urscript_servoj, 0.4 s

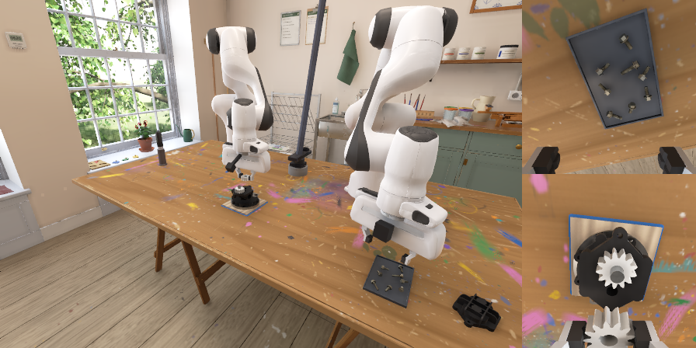R joints 30 13 13 139 -5 29 43, 422 -22 882, 0 0 -100, 7 -100 0, 36. L joints -27 18 10 134 -2 27 -34, 556 505 863, 2 -3 -100, 32 95 -2, 80. Camera 1137 532 1252, -77 -52 -37, -56 83 0
servoj([0.5219, 0.2220, 0.2183, 2.4197, -0.0843, 0.5046, 0.7448]) # right
rq_move(141) # right
servoj([-0.4757, 0.3119, 0.1764, 2.3473, -0.0436, 0.4789, -0.6006]) # left
rq_move(1) # left

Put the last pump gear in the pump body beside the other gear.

servoj([0.5232, 0.2457, 0.2125, 2.4237, -0.0950, 0.4719, 0.7474]) # right
rq_move(255) # right
servoj([-0.5597, 0.3889, 0.0898, 2.2142, -0.1030, 0.5538, -0.7202]) # left
